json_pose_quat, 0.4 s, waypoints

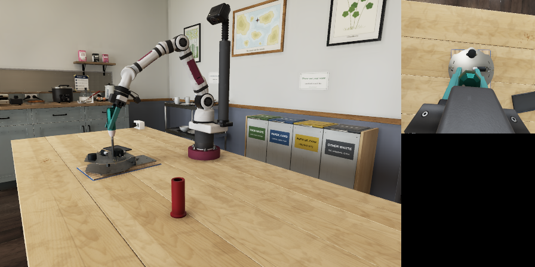R 465 -70 197, 41 0 -91, 0 -100 0, 31. Camera 809 1027 377, -60 -78 -19, -80 61 1
{"arm": {"position": [0.465, -0.070, 0.197], "rotation": [0.000, 0.978, 0.001, 0.208], "gripper": 0.031}}

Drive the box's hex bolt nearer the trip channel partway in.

{"arm": {"position": [0.463, -0.070, 0.198], "gripper": 0.000}}
